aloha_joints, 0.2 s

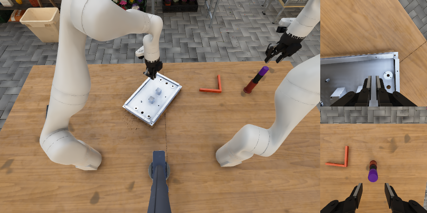R joints -22 23 13 86 -5 72 35, 461 -565 263, 0 0 -100, 0 -100 0, 49. L joints 44 41 16 85 -13 56 -74, 495 22 118, 0 -1 -100, 76 -66 1, 9. Camera -94 -2 808, 49 -1 -87, -2 -100 0
[0.767, 0.713, 0.272, 1.479, -0.226, 0.975, -1.290, 0.11, -0.377, 0.406, 0.229, 1.497, -0.093, 1.248, 0.616, 0.57]

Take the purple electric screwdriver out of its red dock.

[0.707, 0.640, 0.253, 1.645, -0.209, 0.879, -1.165, 0.11, -0.376, 0.406, 0.229, 1.498, -0.092, 1.248, 0.616, 0.57]
